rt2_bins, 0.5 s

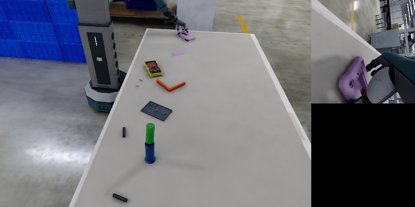R 83 -732 775, -43 -35 -83, 63 -78 1, 53, tips 15 1 125, 16 94 126, 6 45 63. Base. Camera -1762 -733 1551, 74 10 -66, 14 -99 0

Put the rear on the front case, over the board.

0 125 145 128 150 102 95 154 129 128 129 128 128 128 128 128 128 128 128 128
